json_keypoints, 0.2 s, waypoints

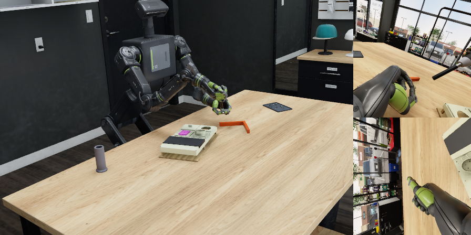R 727 -220 253, 84 54 11, 45 -55 -71, 0, tips 66 95 80, 22 44 79, 5 41 78, -11 40 78, -30 51 79. L 604 -98 67, 61 -62 -49, -77 -60 -20, 0, tips 18 -39 106, 19 -52 108, 7 -44 67, -10 -41 60, -21 -40 54. Base. Camera 1712 -1724 731, -62 71 -32, 76 64 -6
{"right": {"points": [627.2, -284.5, 240.6, 723.0, -214.2, 260.4, 731.9, -225.2, 246.3], "thumb": [66.0, 94.9, 79.8], "index": [21.9, 43.7, 79.1], "middle": [4.6, 40.5, 77.7], "ring": [-11.3, 40.4, 77.7], "little": [-29.8, 50.6, 79.5]}, "left": {"points": [530.2, -23.7, 126.1, 596.3, -103.9, 65.0, 611.7, -91.8, 69.1], "thumb": [18.0, -39.0, 105.8], "index": [19.1, -51.8, 107.8], "middle": [6.5, -43.7, 67.3], "ring": [-10.0, -41.4, 60.0], "little": [-21.2, -40.5, 54.4]}, "base": [0.0, 0.0, 0.000]}

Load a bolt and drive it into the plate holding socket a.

{"right": {"points": [618.0, -265.7, 225.2, 717.7, -199.4, 238.0, 725.3, -211.0, 223.6], "thumb": [64.0, 95.6, 79.5], "index": [21.9, 44.2, 75.8], "middle": [4.6, 41.6, 73.0], "ring": [-11.4, 40.9, 75.7], "little": [-29.6, 50.8, 78.3]}, "left": {"points": [524.3, -26.2, 123.3, 596.1, -103.9, 65.9, 610.9, -91.3, 70.8], "thumb": [18.0, -41.6, 104.6], "index": [19.1, -49.7, 106.7], "middle": [6.5, -43.7, 67.5], "ring": [-10.1, -41.3, 60.1], "little": [-20.9, -40.5, 54.3]}, "base": [0.0, 0.1, 0.000]}
